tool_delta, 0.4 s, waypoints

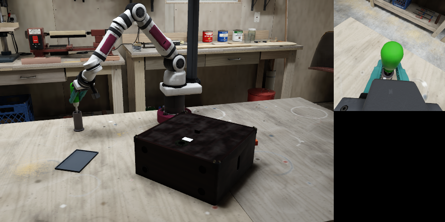R -408 406 1271, -50 71 50, 71 -1 71, 29. Camera 553, 0 34 94, 100 0 0

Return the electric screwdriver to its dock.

R476499524500500500471
